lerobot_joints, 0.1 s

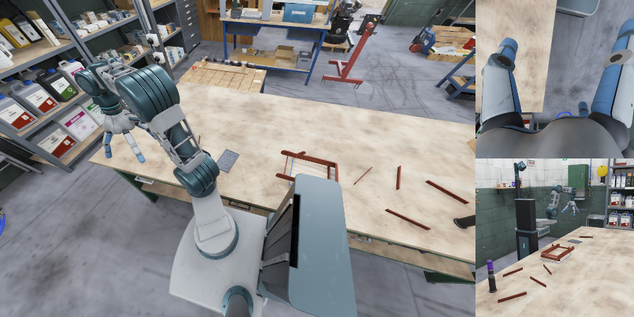R joints 54 -30 9 99 -25 73 -55, 496 -218 270, 1 13 -99, 58 80 11, 160, tips 0 -93 158, 124 0 138, 0 93 158, -124 0 138. Torso joints 575. Base. Head -75 54. Camera -41 93 777, 15 -57 -81, -97 -26 0
{"j1.pos": 54.0, "j2.pos": -29.7, "j3.pos": 8.8, "j4.pos": 98.7, "j5.pos": -24.9, "j6.pos": 73.2, "j7.pos": -54.8, "grip.pos": 100, "thumb_x.pos": 0.0, "thumb_y.pos": -93.3, "thumb_z.pos": 157.6, "index_x.pos": 123.9, "index_y.pos": 0.0, "index_z.pos": 138.3, "middle_x.pos": 0.0, "middle_y.pos": 93.2, "middle_z.pos": 157.6, "ring_x.pos": -123.9, "ring_y.pos": 0.0, "ring_z.pos": 138.3, "t1.pos": 574.6, "forward.pos": 0.0, "left.pos": 0.0, "turn_left.pos": 0.0, "pan.pos": -75.0, "tilt.pos": 54.0}

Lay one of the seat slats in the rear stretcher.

{"j1.pos": 51.3, "j2.pos": -18.0, "j3.pos": 13.9, "j4.pos": 98.4, "j5.pos": -16.5, "j6.pos": 67.5, "j7.pos": -61.8, "grip.pos": 100, "thumb_x.pos": 0.0, "thumb_y.pos": -93.3, "thumb_z.pos": 157.6, "index_x.pos": 123.5, "index_y.pos": 0.0, "index_z.pos": 138.8, "middle_x.pos": 0.0, "middle_y.pos": 93.1, "middle_z.pos": 157.6, "ring_x.pos": -123.5, "ring_y.pos": 0.0, "ring_z.pos": 138.8, "t1.pos": 574.1, "forward.pos": 0.0, "left.pos": 0.0, "turn_left.pos": 0.0, "pan.pos": -75.0, "tilt.pos": 54.0}
